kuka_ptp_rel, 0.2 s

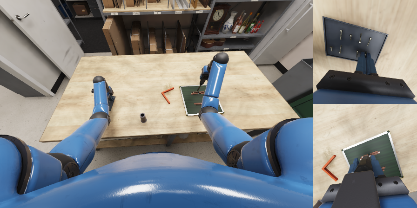R joints 19 38 85 3 -104 -8, 663 -402 196, 33 -6 -94, -17 -99 0, 37. L joints 15 37 56 1 -93 -110, 627 360 15, 0 -1 -100, 100 -8 0, 5. Torso joints 623. Base. Camera 98 -5 773, 52 -3 -86, -6 -100 0

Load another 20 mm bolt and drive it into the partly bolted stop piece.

R: PTP_REL {A1 -0.11, A2 0.01, A3 0.07, A4 -0.02, A5 -0.07, A6 0.10}
R: GRIP(27.2)
L: PTP_REL {A1 -0.01, A2 -0.06, A3 0.14, A4 -0.01, A5 -0.07, A6 0.01}
L: GRIP(0.0)
